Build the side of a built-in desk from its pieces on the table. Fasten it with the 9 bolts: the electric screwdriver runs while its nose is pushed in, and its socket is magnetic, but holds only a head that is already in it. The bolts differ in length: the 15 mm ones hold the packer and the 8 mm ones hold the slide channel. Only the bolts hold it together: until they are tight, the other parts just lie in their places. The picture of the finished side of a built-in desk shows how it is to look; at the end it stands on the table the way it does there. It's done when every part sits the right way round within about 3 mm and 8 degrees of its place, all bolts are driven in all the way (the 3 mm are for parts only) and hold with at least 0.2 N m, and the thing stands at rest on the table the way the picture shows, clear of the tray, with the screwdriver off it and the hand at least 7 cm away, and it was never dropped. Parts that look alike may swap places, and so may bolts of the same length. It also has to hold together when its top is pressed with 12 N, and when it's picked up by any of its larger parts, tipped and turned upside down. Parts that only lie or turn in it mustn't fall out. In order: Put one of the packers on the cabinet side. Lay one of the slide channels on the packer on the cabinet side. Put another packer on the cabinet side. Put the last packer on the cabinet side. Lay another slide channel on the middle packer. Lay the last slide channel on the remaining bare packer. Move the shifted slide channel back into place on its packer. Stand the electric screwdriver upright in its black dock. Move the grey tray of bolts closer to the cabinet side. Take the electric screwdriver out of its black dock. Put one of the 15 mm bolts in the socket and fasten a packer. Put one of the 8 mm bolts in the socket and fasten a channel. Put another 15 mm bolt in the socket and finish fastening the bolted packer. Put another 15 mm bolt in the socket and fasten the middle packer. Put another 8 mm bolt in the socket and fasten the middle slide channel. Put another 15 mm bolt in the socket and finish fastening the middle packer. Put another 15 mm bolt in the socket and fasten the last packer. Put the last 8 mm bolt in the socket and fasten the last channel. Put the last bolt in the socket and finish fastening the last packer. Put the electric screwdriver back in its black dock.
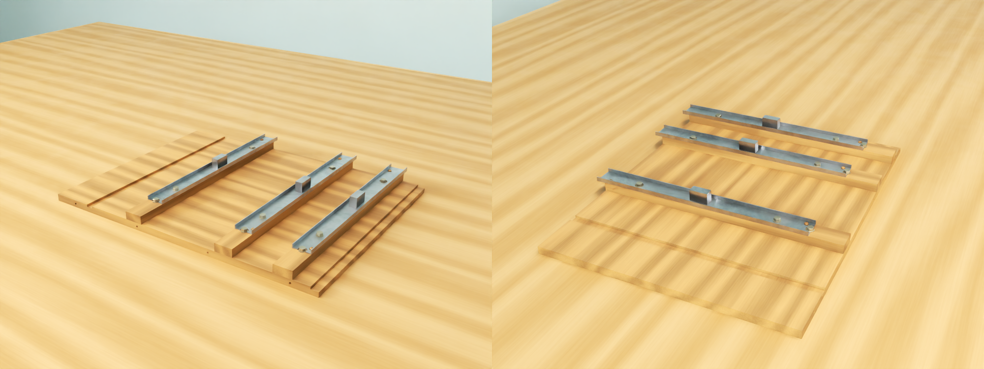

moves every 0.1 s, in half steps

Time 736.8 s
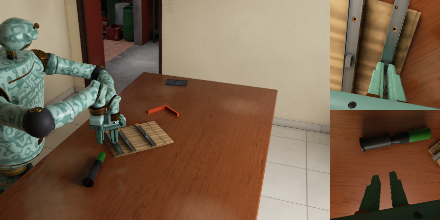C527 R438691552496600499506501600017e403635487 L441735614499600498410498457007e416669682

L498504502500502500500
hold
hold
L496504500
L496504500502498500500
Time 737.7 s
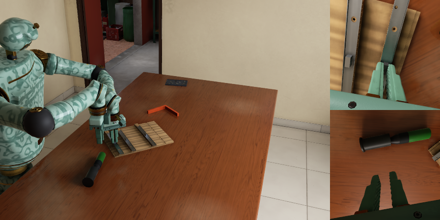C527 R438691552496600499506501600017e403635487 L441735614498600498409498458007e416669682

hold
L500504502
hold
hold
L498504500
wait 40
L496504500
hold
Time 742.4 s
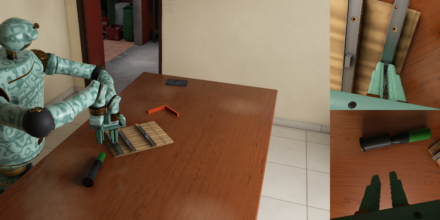C527 R438691552496600499506501600017e403635487 L441735614499600499409498458007e416669682

hold
L496506500500502502500
L494506502
L494504502
hold
L492506500500500502500
hold
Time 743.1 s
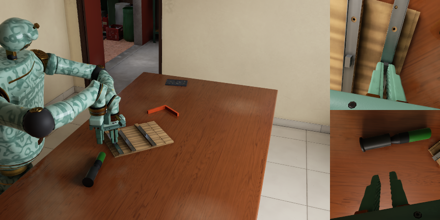C527 R438691552496600499507501600017e403635487 L441735614499600499409498458007e416669682

L494504498
hold
L496506498500502502500
L498506500500500502500
hold
L498504502
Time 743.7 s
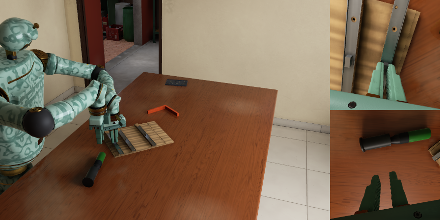C527 R438691552496600499506501600017e403635487 L441735614498600498409498458007e416669682

L496504502500500500500
L496504502500502500500
L494504502
L494504502500500500500
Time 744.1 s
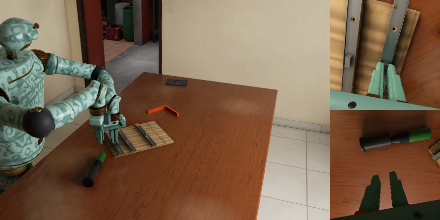C527 R438691552496600499507501600017e403635487 L441735614499600498409498458007e416669682

L492506500
hold
L494506498
hold
L496504498
L496504500
hold
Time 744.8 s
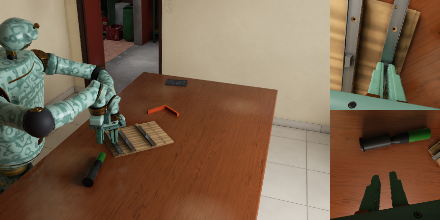C527 R438691552496600499506501600017e403635487 L441735614499600499409499458007e416669682

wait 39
L494506500
hold
L492504500
hold
L492504502
L492506504500502502500
hold
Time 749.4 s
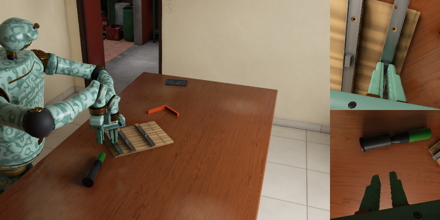C527 R438691552496600499507501600017e403635487 L441735614500600498409499458007e416669682

L492506502500500504500
L492506500
L492506498
hold
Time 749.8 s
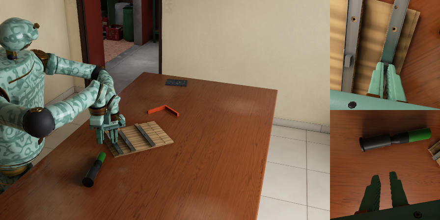C527 R438691552496600499506501600017e403635487 L441735614499600498409498458007e416669682

L494504498500502502500
L496504498
L496506500500500502500
hold
L496504502
hold
L494504504
L492504502
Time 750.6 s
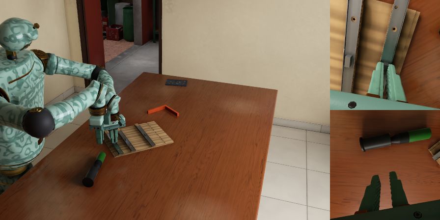C527 R438691552496600499507501600017e403635487 L441735614499600498409498458007e416669682

hold
L492506500
L492506498
L494506498
hold
L496504498
L496504500
hold
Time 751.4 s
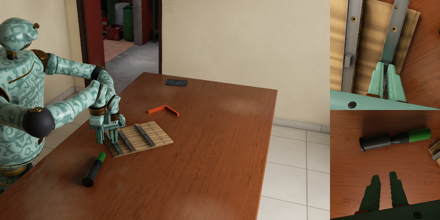C527 R438691552496600499506501600017e403635487 L441735614499600498409498458007e416669682

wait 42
L494504500
hold
L492506500
hold
hold
L492504502500502502500
hold
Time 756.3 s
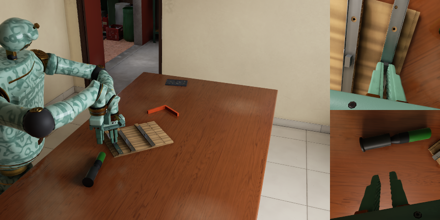C527 R438691552496600499507501600017e403635487 L440735614499600498409499459007e416669682

L492506502500500502500
L492506500
L492506498
hold
L494504498
hold
L496504498
L496506500
L496504502
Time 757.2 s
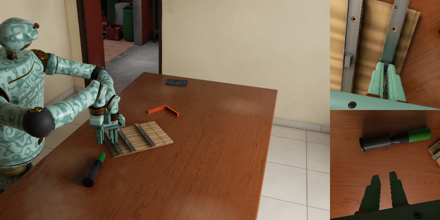C527 R438691552496600499506501600017e403635487 L440735614499600498409498458007e416669682

hold
L494504502
L492504502
L492506500
hold
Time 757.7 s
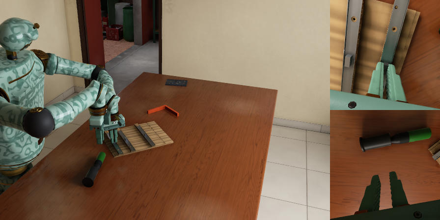C527 R438691552496600499507501600017e403635487 L440735614500600498409499458007e416669682

L492504498
hold
L494506498
hold
L494504500
hold
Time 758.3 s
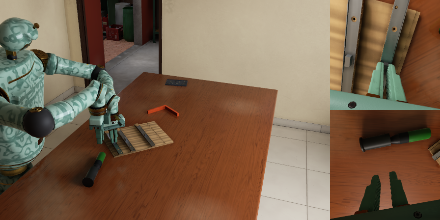C527 R438691552496600499506501600017e403635487 L440735614499600498409499458007e416669682

hold
hold
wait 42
L494494500
L494480500
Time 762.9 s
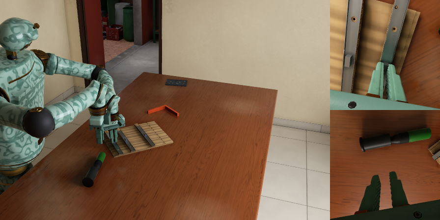C527 R438691552496600499506501600017e403635487 L440735614499600498409498458007e416669683

L498458500
L502440500
L504432500
L504436500502498502500
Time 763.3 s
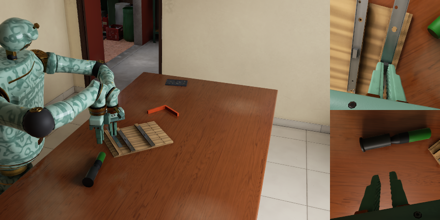C527 R438691552496600499506501600017e403635487 L440724614499600498409498459007e418662683

L504446502
L502456502
L502472500
L500488500
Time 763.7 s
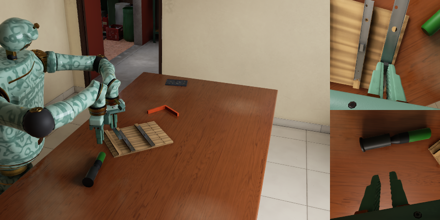C527 R438691552496600499506501600017e403635487 L441715614498600499409498458007e419655683

hold
hold
hold
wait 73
L500502500
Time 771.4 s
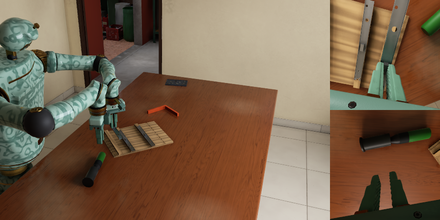C527 R438691552496600499506501600017e403635487 L441715614498600499409498458007e419655683

L498514500
L496528500
L496540500
L498546500
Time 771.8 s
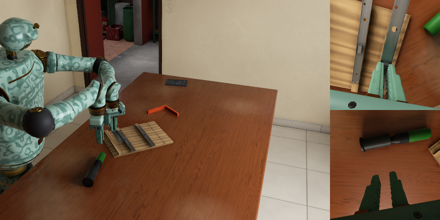C527 R438691552496600499506501600017e403635487 L441719614498600499409497458007e418659683

L498542500498502498500
L498534500
L498530500
L498526500
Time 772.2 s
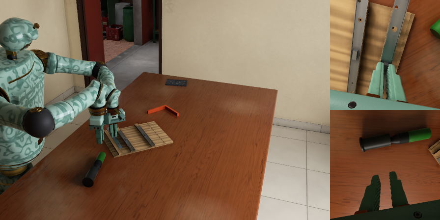C527 R438691552496600499506501600017e403635487 L440729614498600498409498459007e417665683

L498522500
L498520500
L498518500
L498512500
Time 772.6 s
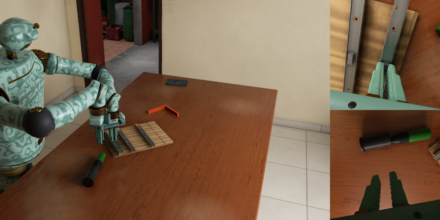C527 R438691552496600499506501600017e403635487 L440733614498600498409498459007e416668682

L498508500
L498504500
L500502500
L500500500
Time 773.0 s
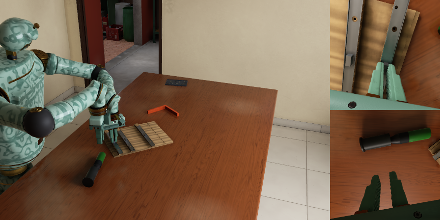C527 R438691552496600499506501600017e403635487 L440735614498600498409498459007e416669682

hold
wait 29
L498500500
L498504500
hold
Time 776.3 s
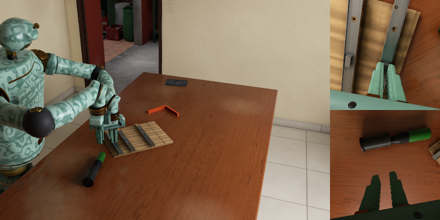C527 R438691552496600499506501600017e403635487 L440735614498600498409498459007e416669682

L500504500
L500504502
L498506502502500500500
hold
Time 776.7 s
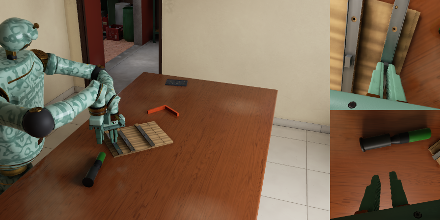C527 R438691552496600499507501600017e403635487 L440735614499600498409498459007e416669682

L498504502
L498504500
hold
hold
L500504500
hold
hold
L500504502
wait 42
L498504500
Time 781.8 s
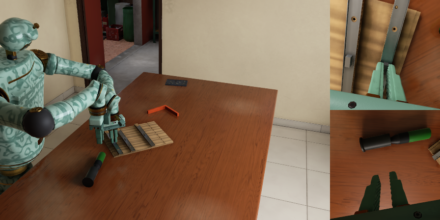C527 R438691552496600499506501600017e403635487 L440735614498600498409498459007e416669682

L496504500
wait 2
L496504502
L496504504500502502500
hold
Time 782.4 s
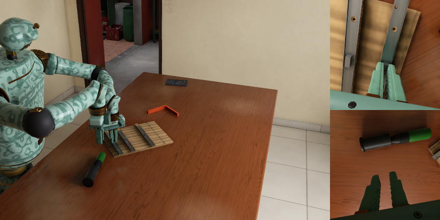C527 R438691552496600499507501600017e403635487 L440735614498600498409498459007e416669682

L494504502500500500500
L494506500
hold
L494504498500500502500
L496504498
L498506498
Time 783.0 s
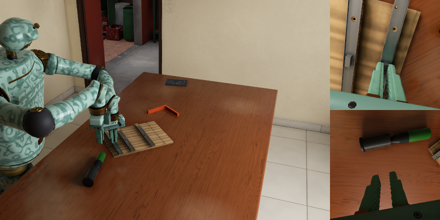C527 R438691552496600499506501600017e403635487 L440735614499600499409499459007e416669682

L498504500
hold
L498504502
L498504504
L496504504
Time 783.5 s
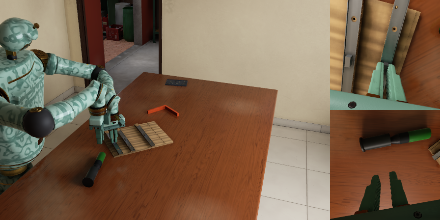C527 R438691552496600499507501600017e403635487 L440735614499600498409498459007e416669682

hold
L494506502
L494506500
L494504500
L494504498
L496506498500502502500
hold
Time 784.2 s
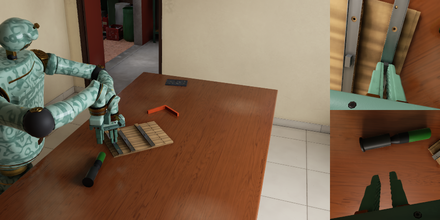C527 R438691552496600499506501600017e403635487 L440735614499600499409498459007e416669682

L496504500500500502500
hold
hold
hold
L496504500
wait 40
L494504500
hold
hold
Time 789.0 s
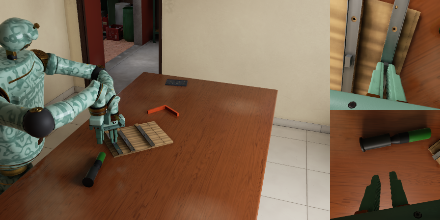C527 R438691552496600499506501600017e403635487 L440735614499600499409498459007e416669682

hold
L492506502500502502500
hold
L492504502
L490504502500500502500
L492504500
L492506498
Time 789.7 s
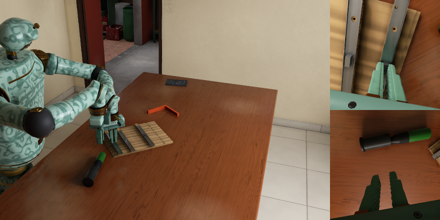C527 R438691552496600499506501600017e403635487 L440735614499600498409498459007e416669683

L494506498
L496504498500502502500
L498504498
L498504500500500502500
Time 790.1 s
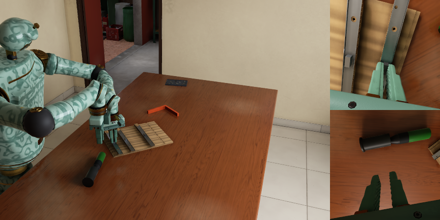C527 R438691552496600499506501600017e403635487 L440735614499600498409498459007e416669682

hold
L498504502
L496504502
L494504502
hold
L492506500
L494504498
hold
